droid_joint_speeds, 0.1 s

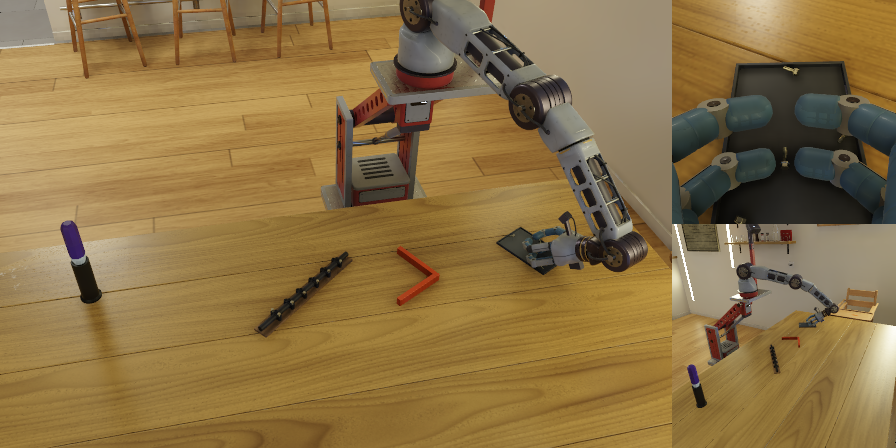R joints -19 96 35 -8 108 -97, 709 136 21, -76 -39 -53, -46 89 0, 12, tips 18 -14 131, 18 14 131, -18 14 131, -18 -13 130. Torso joints 531. Base. Camera 1802 -615 1125, -75 17 -64, 22 98 1

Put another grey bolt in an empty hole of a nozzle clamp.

[0.00, 0.04, -0.06, 0.00, 0.02, 0.00, 0.91, 0.000, 0.000, 0.000, 0.000, 0.000, 0.000, 0.000, 0.000, 0.000, 0.000, 0.000, 0.000, 0.000, 0.000, 0.000, 0.00]
